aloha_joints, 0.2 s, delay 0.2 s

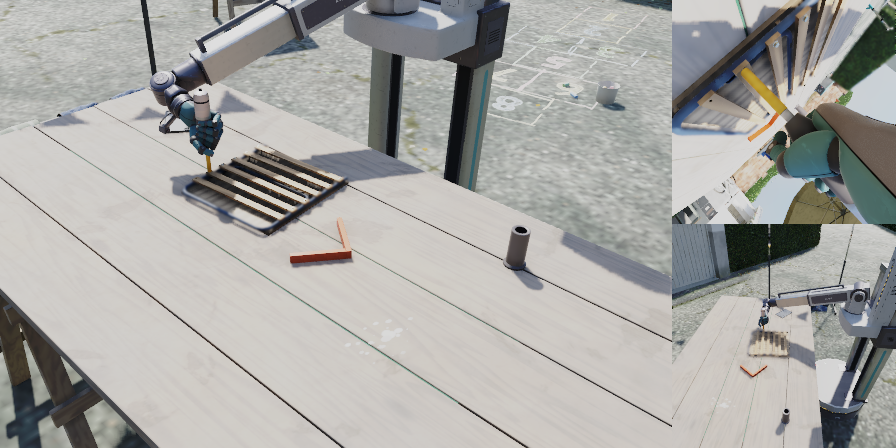R joints 15 71 249 70 -95 148, 763 30 119, 64 76 -13, -75 58 -31, 0, tips 35 65 102, 19 32 73, 5 29 74, -8 26 69, -21 27 69. Torso joints 691. Base. Camera 1573 1208 853, -61 -56 -56, -68 73 1
[0.267, 1.238, 0.249, 1.219, -1.650, 2.589, 0.00, 0.035, 0.065, 0.102, 0.019, 0.032, 0.073, 0.005, 0.029, 0.074, -0.008, 0.026, 0.069, -0.021, 0.027, 0.069, 0.691, 0.000, 0.000, 0.000]

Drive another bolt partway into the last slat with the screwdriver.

[0.267, 1.234, 0.249, 1.224, -1.649, 2.584, 0.00, 0.032, 0.069, 0.099, 0.020, 0.030, 0.065, 0.005, 0.029, 0.072, -0.008, 0.029, 0.053, -0.017, 0.027, 0.049, 0.691, 0.000, 0.000, 0.000]
